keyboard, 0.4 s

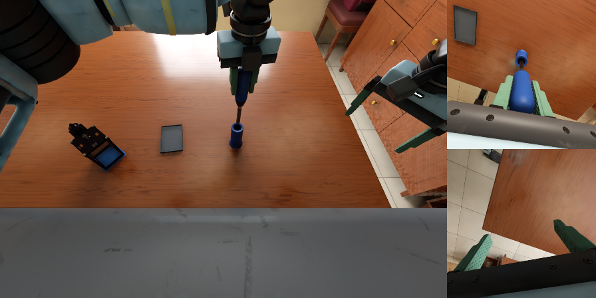R 329 309 232, -1 100 0, -58 0 81, 110. L 45 296 340, -1 100 -1, 99 1 17, 31. Base. Head 0 60. Camera 1301, 0 87 50, 100 0 0

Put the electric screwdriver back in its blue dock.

L> f20 x31
